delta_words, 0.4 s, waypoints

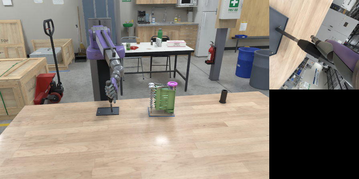R -198 514 1031, -77 33 -54, 59 9 -80, 0, tips 65 96 79, 21 45 89, 5 37 84, -11 34 79, -28 41 74. Base. Camera 659, -1 42 91, 100 1 0

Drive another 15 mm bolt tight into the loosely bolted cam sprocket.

R right 23 near 11 ccw 5t500500500i500498496m500500496r500500497l500500499
